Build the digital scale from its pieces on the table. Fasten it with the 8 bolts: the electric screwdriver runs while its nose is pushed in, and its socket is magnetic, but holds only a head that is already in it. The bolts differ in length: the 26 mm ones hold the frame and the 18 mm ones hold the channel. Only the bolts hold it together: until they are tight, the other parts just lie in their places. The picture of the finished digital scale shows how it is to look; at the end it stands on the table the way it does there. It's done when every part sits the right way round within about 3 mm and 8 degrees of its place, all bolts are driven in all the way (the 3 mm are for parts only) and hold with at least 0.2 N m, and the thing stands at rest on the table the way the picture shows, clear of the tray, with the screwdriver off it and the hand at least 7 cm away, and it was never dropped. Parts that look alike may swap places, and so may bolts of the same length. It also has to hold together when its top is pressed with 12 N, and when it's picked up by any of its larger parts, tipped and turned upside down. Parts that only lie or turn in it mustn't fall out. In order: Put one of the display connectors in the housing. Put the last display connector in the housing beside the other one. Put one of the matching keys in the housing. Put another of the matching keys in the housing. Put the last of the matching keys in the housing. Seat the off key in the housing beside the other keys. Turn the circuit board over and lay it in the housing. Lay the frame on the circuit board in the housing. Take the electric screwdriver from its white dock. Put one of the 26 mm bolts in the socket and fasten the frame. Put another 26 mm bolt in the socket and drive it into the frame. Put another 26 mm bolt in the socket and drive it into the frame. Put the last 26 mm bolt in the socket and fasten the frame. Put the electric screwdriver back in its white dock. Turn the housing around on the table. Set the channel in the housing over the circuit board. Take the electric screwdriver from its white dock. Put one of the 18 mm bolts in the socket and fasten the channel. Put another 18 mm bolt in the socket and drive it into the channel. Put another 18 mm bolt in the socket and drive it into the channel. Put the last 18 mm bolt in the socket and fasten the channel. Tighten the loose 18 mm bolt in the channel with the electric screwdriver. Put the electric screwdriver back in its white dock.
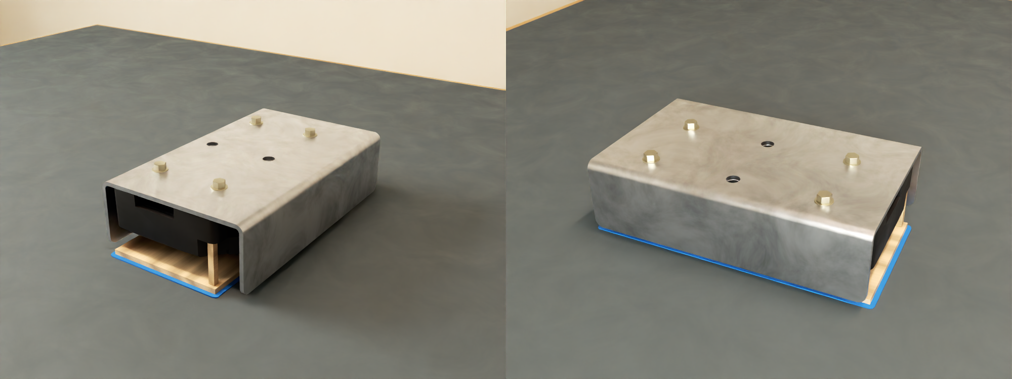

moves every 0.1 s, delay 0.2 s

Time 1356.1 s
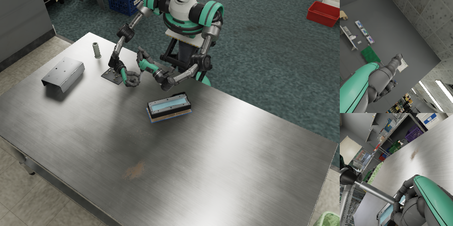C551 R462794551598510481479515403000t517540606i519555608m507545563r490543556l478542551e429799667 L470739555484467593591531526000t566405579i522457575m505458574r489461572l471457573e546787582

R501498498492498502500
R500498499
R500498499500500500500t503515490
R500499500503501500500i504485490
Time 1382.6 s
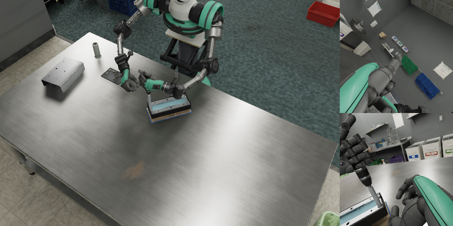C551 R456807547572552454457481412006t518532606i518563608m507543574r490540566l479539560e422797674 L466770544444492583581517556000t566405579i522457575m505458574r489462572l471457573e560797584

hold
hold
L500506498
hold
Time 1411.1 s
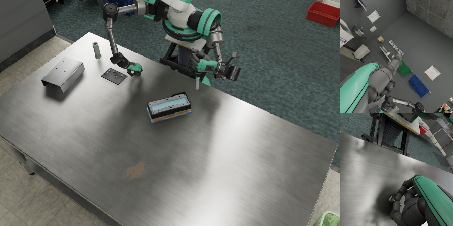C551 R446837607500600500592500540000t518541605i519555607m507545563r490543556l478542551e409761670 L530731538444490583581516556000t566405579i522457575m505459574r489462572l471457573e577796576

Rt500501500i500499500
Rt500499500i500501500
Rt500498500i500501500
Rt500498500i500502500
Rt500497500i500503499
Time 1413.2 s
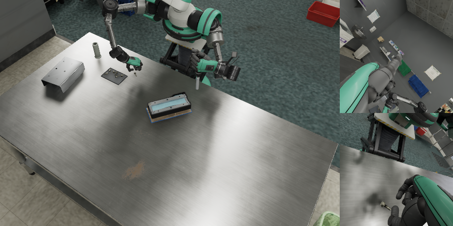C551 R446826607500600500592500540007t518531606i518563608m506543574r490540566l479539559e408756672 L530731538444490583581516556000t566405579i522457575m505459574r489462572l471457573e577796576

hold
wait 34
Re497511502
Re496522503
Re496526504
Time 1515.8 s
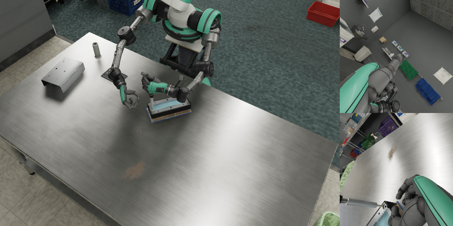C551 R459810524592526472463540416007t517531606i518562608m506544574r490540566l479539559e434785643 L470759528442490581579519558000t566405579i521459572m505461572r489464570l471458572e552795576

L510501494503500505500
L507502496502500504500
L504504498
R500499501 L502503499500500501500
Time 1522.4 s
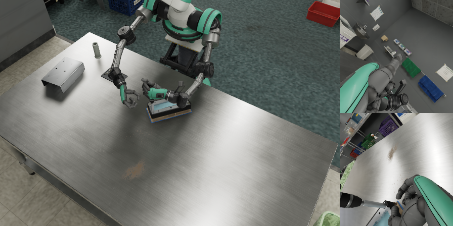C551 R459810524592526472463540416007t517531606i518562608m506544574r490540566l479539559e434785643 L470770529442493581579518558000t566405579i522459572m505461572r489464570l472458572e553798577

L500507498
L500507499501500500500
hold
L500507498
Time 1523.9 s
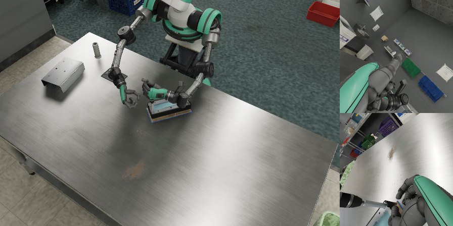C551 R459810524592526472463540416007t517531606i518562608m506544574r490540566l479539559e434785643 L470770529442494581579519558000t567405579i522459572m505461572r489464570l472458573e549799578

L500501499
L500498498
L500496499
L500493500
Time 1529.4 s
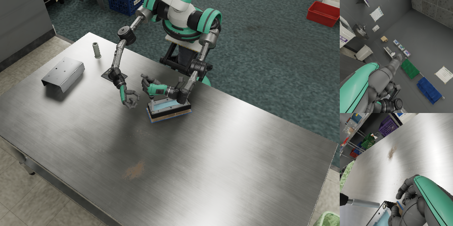C551 R459810524592526472463540416007t517531607i518563609m506544574r490540566l479539559e434785643 L470762528442491581579518558000t567405579i522459572m505461572r489464570l472458572e543796579

Rt499464514i498536511
Rt499468506i500528503
Rt498481499i501515498
Rt498492498
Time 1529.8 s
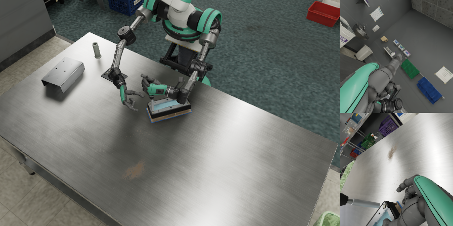C551 R459810524592526472463540416062t517496625i515601625m506544574r490540566l479539559e434785643 L470762528442491581579518558000t567405579i522459572m505461572r489464570l472458572e543796579

hold
hold
hold
R500499501500500501500t500503501i500497501
R496499509502503504500
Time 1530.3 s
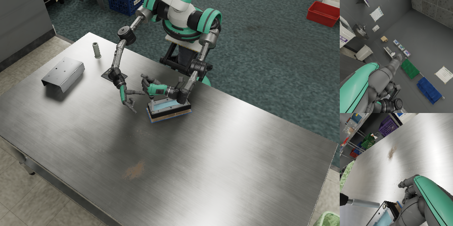C551 R459810524592526472463540416072t515488623i515606624m506544574r490540566l479539559e434785643 L470762528442491581579518558000t567405579i522459572m505461572r489464570l472458572e543796579

R491498521504506508500
R484498534506509512500e455475537
R480499543508511516500
R478500549510512518500
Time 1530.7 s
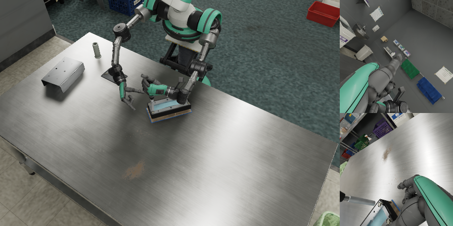C551 R455810532586538466451539422067t515491624i516601625m506544574r490540566l479539559e421780653 L470762528442491581579518558000t567405579i522459572m505461572r489464570l472458572e543796579

R478500550511513518500
R478500549511513518500
R478502548512513518500e489470528
R479501548514513517500
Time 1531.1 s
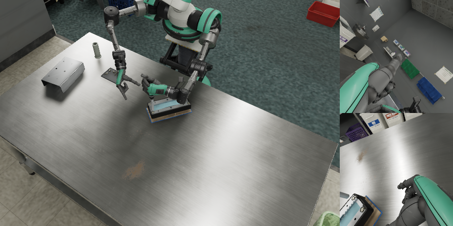C551 R444812553564564458428533439067t515491624i516601625m506544574r490540566l479539559e408761670 L470762528442491581579518558000t567405579i522459572m505461572r489464570l472458572e543796579

R479499548515513517500t500504501i500499500
R479499547516513516500t500509500i500494500
R478502546516513515500t500513500i500490500e500483512
R480502541515512513500t500511500
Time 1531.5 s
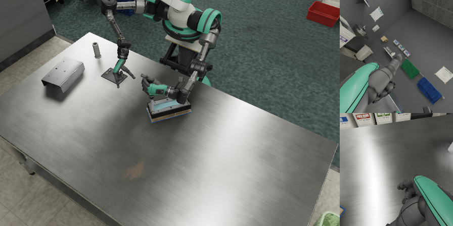C551 R433813574538585463410523462061t515495625i516598626m506544574r490540566l479539559e406753680 L470762528442491581579518558000t567405579i522459572m505461572r489464570l472458572e543797579

R482501534514510510500t500512500i500491499
R485501528513508508500t500513500i500489500
R488501524511507507500t500512500i500488500
R489500522510507506500t500510500i500488500
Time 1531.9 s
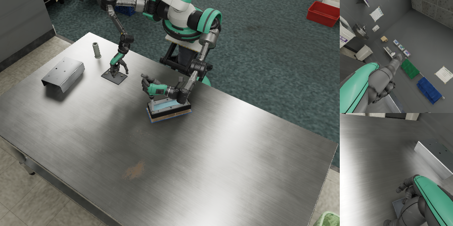C551 R424815590518595476403514480038t515511624i516584625m506544574r490540566l479539559e406749683 L470762528442491581579518558000t567405579i522459572m505461572r489464570l472458572e543796579

R489500520510506506500t500509500i500488500e502493499
R489501520509506505500t500508500i500488500
R489501520509506505500t500509500i500488500
R490503520509506505500t500510500i500489500
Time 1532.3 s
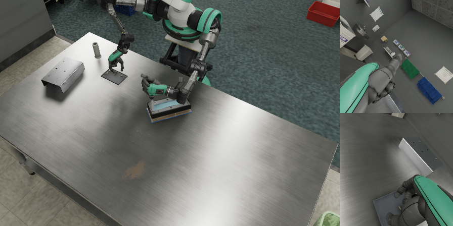C551 R418815599508599487401507492018t515523625i516569626m506544574r490540566l479539559e406746684 L470762528442491581579518558000t567405579i522459572m505461572r489464570l472458572e543795579

R490503519508506505500t500510500i500494500
R492509515506505504500t500502499i500496499
R495516510504503503500t501511496i502486495m500500498r500501498l500501498e501502495
R497514505t502519493i504479492m500500497r500500497l500500497 Le500504499
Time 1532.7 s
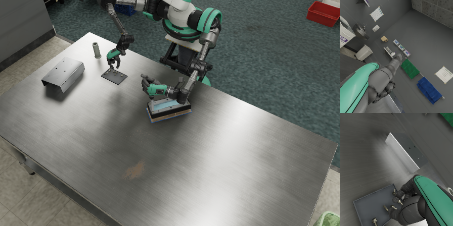C551 R414818607501600498400501500003t515533624i516559626m506544574r490540566l479539559e406747684 L470762528442491581579518558000t567405579i522459572m505461572r489464570l472458572e543796579

R499505502501500500500t502521492i504480491m500500497e500500498
Rt501516494i502486493m500500497r500500497l500500497
Rt501513495i501489494m500500497r500500497
Rt501510496i501492496m500500497r500500497l501501498
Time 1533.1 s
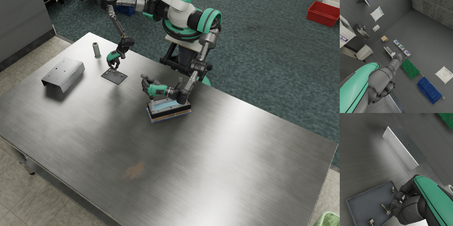C551 R413821609500600500400500501000t515540622i518549623m506544571r491540563l479539556e406747683 L470762528442491581579518558000t567405579i522459572m505461572r489464570l472458572e543795579

Rt500496502i498508503m500500505r499500505l500500504
Rr499501504
Rr500501504
Rr500500501
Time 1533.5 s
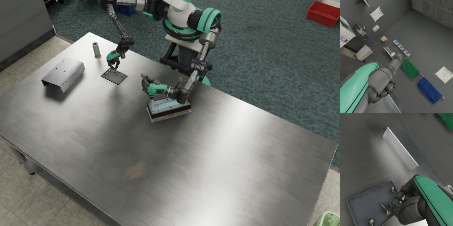C551 R413822609500600500400500501000t515538623i516555625m506544573r490540565l479539558e406747683 L470762528442491581579518558000t567405579i522459572m505461572r489464570l472458572e543796579

Ri500501500l500500501
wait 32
R501506501
R502514502500499500500
R502517501
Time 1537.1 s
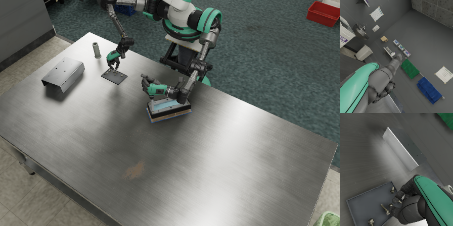C551 R413822609500600500400500501000t515536624i516558626m506544575r490540566l479539560e406747683 L470762528442491581579518558000t567405579i522459572m505461572r489464570l472458572e543796579

R501516500
R501511501
hold
R500500501
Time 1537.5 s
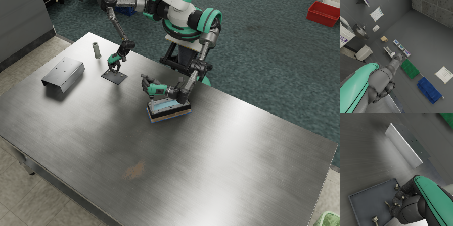C551 R413829609500600500400500501000t515536624i516558626m506544575r490540566l479539560e406750681 L470762528442491581579518558000t567405579i522459572m505461572r489464570l472458572e543796579

hold
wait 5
R500500500
R500501500
R500503500
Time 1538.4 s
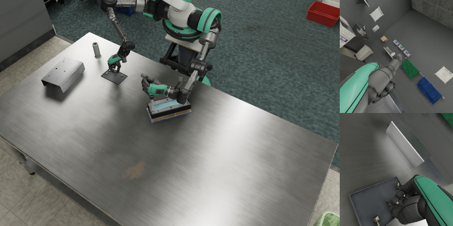C551 R413830609500600500400500501000t515536624i516558626m506544575r490540566l479539560e406751681 L470762528442491581579518558000t567405579i522459572m505461572r489464570l472458572e543796579

R500503500
R501503501
R501502501
R500502501
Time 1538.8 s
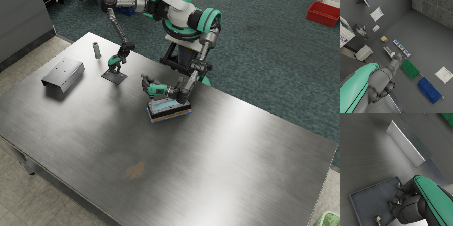C551 R413831609500600500400500501000t515536624i516558626m506544575r490540566l479539560e406751681 L470762528442491581579518558000t567405579i522459572m505461572r489464570l472458572e543796579

R500502500
R500503500
R500503500
R500503500
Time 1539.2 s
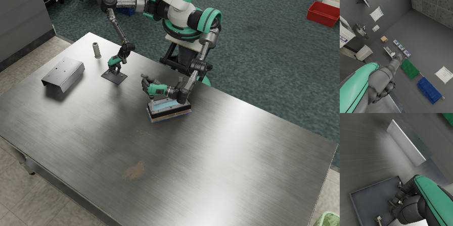C551 R413832609500600500400500501000t515536624i516558626m506544575r490540566l479539560e406752680 L470762528442491581579518558000t567405579i522459572m505461572r489464570l472458572e543796579

R500499500
hold
hold
R501500501
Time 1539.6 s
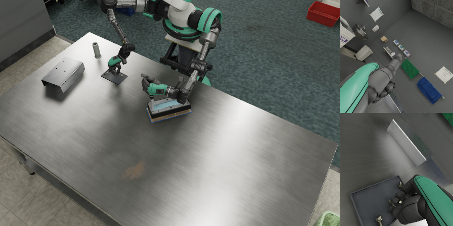C551 R413832609500600500400500501000t515536624i516557625m506544575r490540566l479539560e406752680 L470762528442491581579518558000t567405579i522459572m505461572r489464570l472458572e543796579

hold
hold
hold
Rt500503500i500497500
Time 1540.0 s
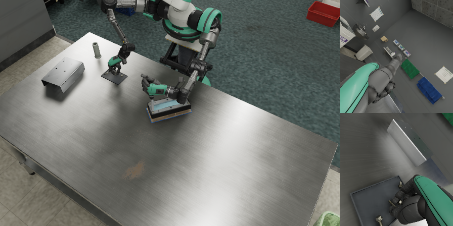C551 R413832609500600500400500501000t515536624i516557625m506544575r490540566l479539560e406752680 L470762528442491581579518558000t567405579i522459572m505461572r489464570l472458572e543796579

Rt500504500i500495500
Rt500504500
Rt500501500i500497499
R500500501500499500500t501502499i501497499m500500498r500500499l500500499
R501500500500495500500m500500497r500500498l500500498
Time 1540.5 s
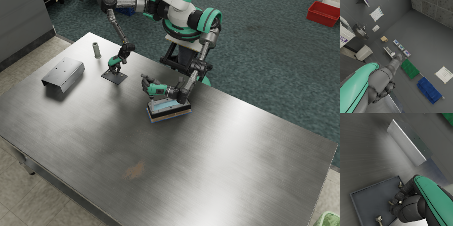C551 R413832609500600500400500501000t515538625i516555626m506544575r490540566l479539560e406752680 L470762528442491581579518558000t567405579i522459572m505461572r489464570l472458572e543796579

R501500500500492500500t500503499m500500497
R501500500500490500500r500501498l501500498
R502499500500489500500m500500499
R502499500499489500500
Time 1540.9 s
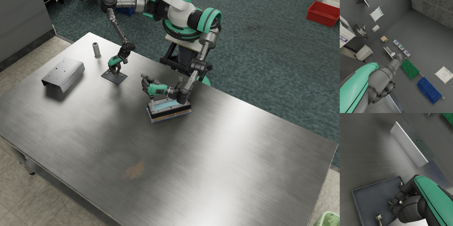C551 R414832609500600500400500492000t515538624i517555626m506544572r490540564l478539558e405752683 L470762528442491581579518558000t567405579i522459572m505461572r489464570l472458572e543796579

R501500500499490500500m500500499
R502500500500489500500t501502499
R502500501500489500500
R502500501500490500500
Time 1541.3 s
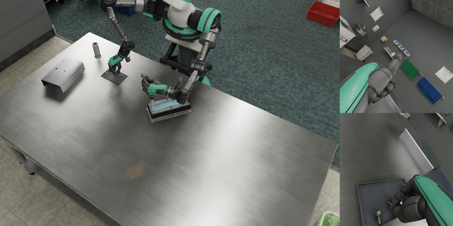C551 R414832609500600500403500476000t515539624i517555626m506544571r490541563l479539557e404752687 L470762528442491581579518558000t567405579i522459572m505461572r489464570l472458572e543796579

R502500500500490500500
R502500500500489500500
R502500500500489500500
R501500501500490499500
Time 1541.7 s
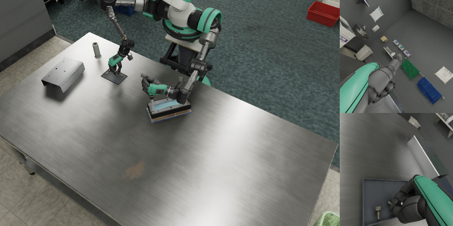C551 R415832609499600500408500460000t515539624i517555626m506544570r490541563l479539557e403753691 L470762528442491581579518558000t567405579i522459572m505461572r489464570l472458572e543796579

R501499501500490500500
R502499500499490500500
R502500500499491500500i500498499
R500500500500495500500i500497499
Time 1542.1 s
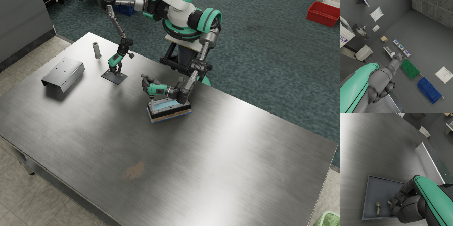C551 R416832609499600500416500446000t515539624i517555626m506544570r490541563l479539557e402754695 L470762528442491581579518558000t567405579i522459572m505461572r489464570l472458572e543796579

hold
hold
hold
Re495569519
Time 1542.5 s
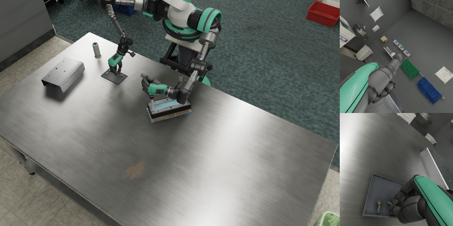C551 R416832608500600500419500441000t515539624i516554626m506544570r490541563l479539557e402754696 L470762528442491581579518558000t567405579i522459572m505461572r489464570l472458572e543796579

hold
Rt500501500i500499500
Rt500499500i500501500
Ri500502500
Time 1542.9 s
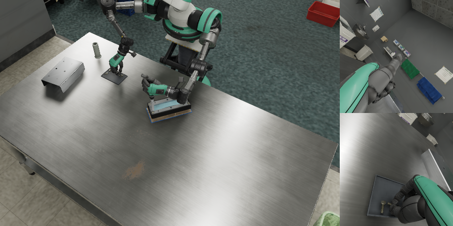C551 R416832608500600500419500441000t515539624i516554626m506544570r490541563l479539557e401771700 L470762528442492581579517558000t567405579i522459572m505461572r489464570l472458572e543796579

Rt500498500i500503500
Rt500497500
hold
R500496501t500499500i499502500
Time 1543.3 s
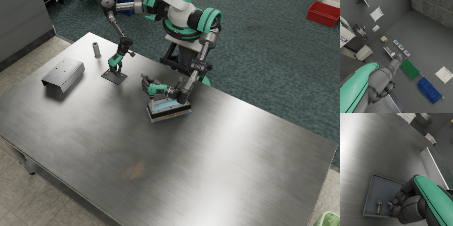C551 R416832608500600500419500441000t515537624i516556625m506544570r490541563l479539557e401771701 L470762528442491581579518558000t567405579i522459572m505461572r489464570l472458572e543796579

R500491501t500501500
R500486500t500501500i499502500m500500501r500500501l500500501
R500482500t500500501i500502500m500500502r500500502l500500502
R500480501i500501500m500500502
